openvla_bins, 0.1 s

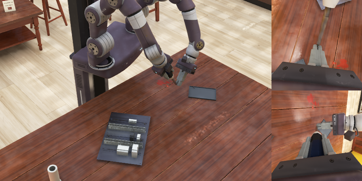R 159 -84 1674, 38 37 85, 56 -82 11, 33. L 225 -38 1805, -39 90 20, -74 -43 52, 2. Base. Camera 1218, 1 -77 -64

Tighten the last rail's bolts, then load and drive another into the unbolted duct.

128 128 128 128 128 128 1 128 128 128 128 128 128 0 128 128 128
